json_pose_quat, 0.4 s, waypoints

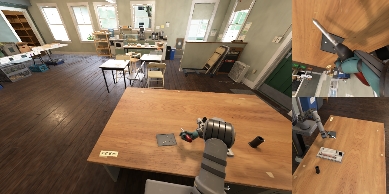R 439 -8 131, 12 98 12, -43 16 -89, 0, tips 31 55 85, 16 30 60, 5 29 60. Base. Camera 27 170 733, 80 11 -59, 13 -99 0
{"arm": {"position": [0.439, -0.008, 0.131], "rotation": [0.739, -0.634, 0.190, 0.126], "gripper": 0.000, "thumb": [0.031, 0.055, 0.085], "index": [0.016, 0.030, 0.060], "middle": [0.005, 0.029, 0.060]}, "base": [0.000, 0.000, 0.000]}

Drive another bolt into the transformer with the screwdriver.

{"arm": {"position": [0.501, -0.080, 0.167], "rotation": [0.804, -0.468, 0.367, 0.026], "thumb": [0.029, 0.063, 0.081], "index": [0.018, 0.037, 0.043], "middle": [0.004, 0.039, 0.046]}}
